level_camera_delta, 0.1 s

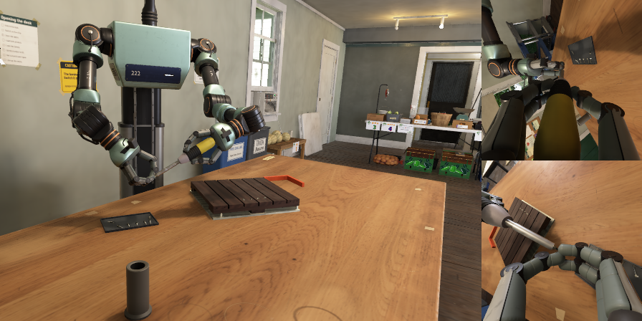R -241 280 964, 71 70 10, -38 50 -78, 0, tips 0 -4 129, 12 4 130, -12 2 130. L -138 209 1014, -77 47 -43, 56 82 -11, 23, tips 0 20 145, 12 -19 146, -12 -20 147. Base. Camera 1168, 1 21 98, 100 -5 0

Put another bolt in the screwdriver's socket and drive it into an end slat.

R500500500500498501500t500505496i500495497m500497498 L500499500500500500485t500477490i500518493m500518494 B500500500
